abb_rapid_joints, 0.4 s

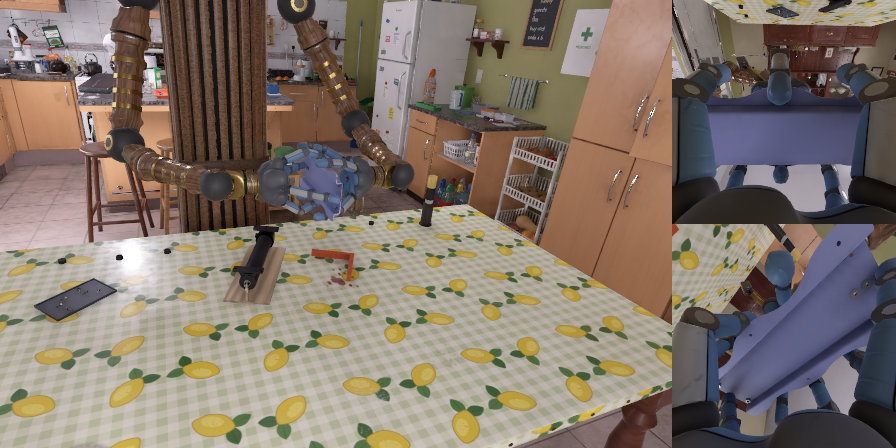R joints 51 18 -83 91 104 -56 -85, 564 173 1023, 2 100 -2, 1 2 100, 93, tips 0 -62 178, 140 0 162, 0 50 177, -139 0 163. L joints 81 30 -91 86 121 -82 -138, 568 140 1024, 0 -100 0, 70 0 -72, 186, tips 0 103 179, 103 0 179, 0 -103 179, -103 0 179. Torso joints 498. Base. Camera 1577 -231 1394, -83 37 -42, 38 92 6
T_ROB_R: MoveAbsJ [51.1,17.6,-83.2,90.8,104.1,-56.2,-85.4], vmax, fine, tool0;
T_ROB_R: g_MoveTo 93.3;
T_ROB_R: Set_thumb [0.0,-62.4,178.2];
T_ROB_R: Set_index [139.6,-0.3,162.5];
T_ROB_R: Set_middle [-0.1,50.4,177.3];
T_ROB_R: Set_ring [-139.4,-0.4,163.3];
T_ROB_L: MoveAbsJ [81.0,30.4,-91.0,86.4,121.0,-82.0,-138.0], vmax, fine, tool0;
T_ROB_L: g_MoveTo 185.6;
T_ROB_L: Set_thumb [0.0,102.7,179.0];
T_ROB_L: Set_index [102.9,-0.3,178.5];
T_ROB_L: Set_middle [-0.1,-102.5,179.1];
T_ROB_L: Set_ring [-102.7,0.2,179.2];
Set_torso [497.8];
Set_base [0.0,0.0,0.0];

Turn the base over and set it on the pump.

T_ROB_R: MoveAbsJ [53.8,17.4,-84.3,91.8,103.0,-57.7,-84.5], vmax, fine, tool0;
T_ROB_R: g_MoveTo 78.5;
T_ROB_R: Set_thumb [0.0,-44.9,175.1];
T_ROB_R: Set_index [131.6,-0.1,168.2];
T_ROB_R: Set_middle [0.0,29.1,171.2];
T_ROB_R: Set_ring [-131.5,-0.1,169.0];
T_ROB_L: MoveAbsJ [81.2,32.4,-89.2,83.3,123.0,-85.5,-139.6], vmax, fine, tool0;
T_ROB_L: g_MoveTo 185.7;
T_ROB_L: Set_thumb [0.0,102.7,178.9];
T_ROB_L: Set_index [103.4,-0.4,179.3];
T_ROB_L: Set_middle [0.0,-102.5,179.5];
T_ROB_L: Set_ring [-102.5,0.4,179.4];
